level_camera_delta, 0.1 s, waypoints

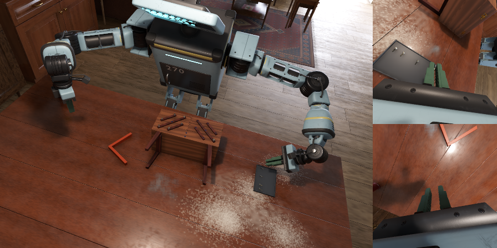R -406 783 791, 0 100 0, 51 1 -86, 18. L 469 950 689, -70 68 21, 2 -28 96, 6. Base. Camera 1019, 7 73 69, 100 -9 0

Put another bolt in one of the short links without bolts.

R500500500 L440450510545458479494 B500500500
